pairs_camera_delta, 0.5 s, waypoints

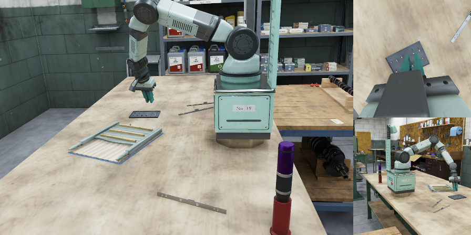R -136 -91 1613, 20 74 64, 92 8 -37, 12. Camera 1284, -5 -94 -33

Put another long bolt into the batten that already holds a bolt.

position x=+8 y=+11 z=+23 rotation rx=+2.7 ry=-8.3 rz=-3.7
